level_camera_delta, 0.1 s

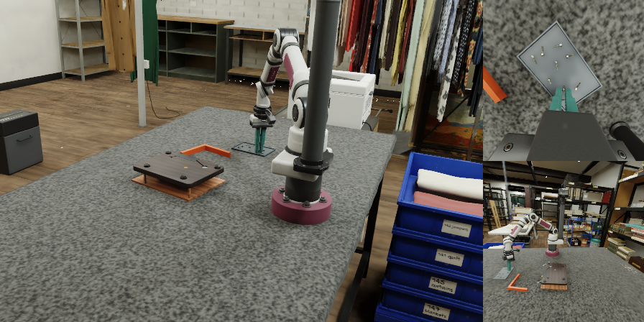R 92 572 1637, -3 100 9, 96 0 28, 6. Camera 587, 2 36 93, 100 -4 0

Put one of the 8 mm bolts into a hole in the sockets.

R500496498500500500497
